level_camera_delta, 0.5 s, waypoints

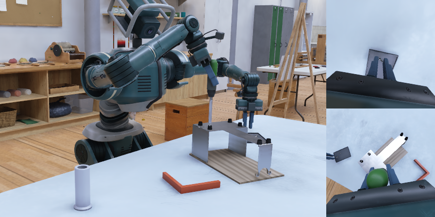R 181 173 1347, 47 88 -4, -9 1 -100, 32. L 392 422 1731, 0 100 0, 100 0 7, 15. Base. Camera 465, 0 20 98, 100 -2 0

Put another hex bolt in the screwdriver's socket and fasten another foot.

R500500500500500500468 L500500500 B500500500
